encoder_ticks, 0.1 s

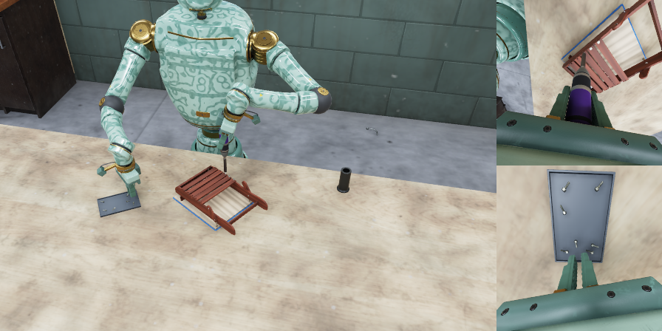R joints 55 18 -49 72 84 -119 -62, 548 -164 40, 0 0 -100, -66 -75 1, 9. L joints 71 52 -62 125 117 -102 15, 406 151 218, 3 -34 -94, 100 8 1, 32. Torso joints 313. Base. Camera 1659 533 1214, -74 -17 -65, -22 98 0
2670,2253,1494,2872,3003,696,1342,9,2857,2637,1342,3469,3383,885,2216,32,313,0,0,2048

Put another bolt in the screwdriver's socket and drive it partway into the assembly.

2670,2252,1494,2871,3003,696,1342,10,2858,2637,1341,3468,3385,882,2216,0,313,0,0,2048
